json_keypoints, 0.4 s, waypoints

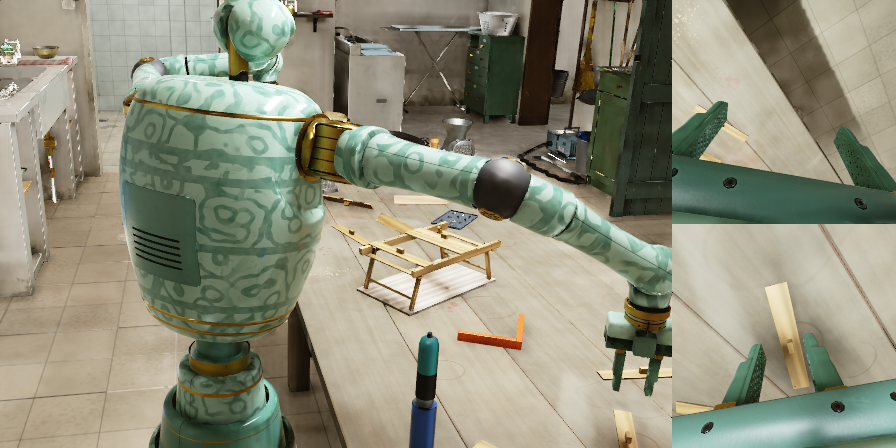R 189 -763 849, 0 0 -100, 32 -95 0, 40. L 495 278 1057, 0 0 -100, 0 100 0, 110. Base. Camera -985 -934 1507, 78 52 -34, 56 -83 2
{"right": {"points": [188.8, -763.4, 968.6, 179.3, -734.8, 848.7, 198.3, -791.4, 848.6]}, "left": {"points": [494.7, 278.6, 1177.1, 494.6, 343.5, 1057.0, 495.2, 213.5, 1057.2]}, "base": [0.0, 0.0, 0.000]}

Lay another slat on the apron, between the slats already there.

{"right": {"points": [158.3, -774.4, 921.6, 151.7, -752.6, 801.6, 166.6, -795.9, 801.6]}, "left": {"points": [494.7, 278.6, 1177.1, 494.7, 343.4, 1057.0, 495.2, 213.4, 1057.2]}, "base": [0.1, 0.2, 0.000]}
